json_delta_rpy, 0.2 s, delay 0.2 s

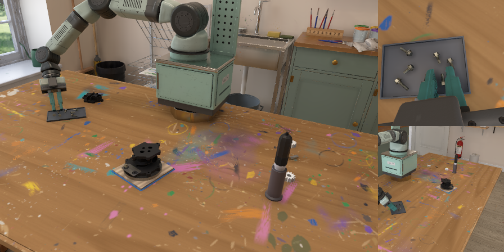R 282 -484 26, 39 48 -79, 77 -64 0, 17. Camera 1057 463 545, -80 -37 -47, -43 90 3

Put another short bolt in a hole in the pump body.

{}
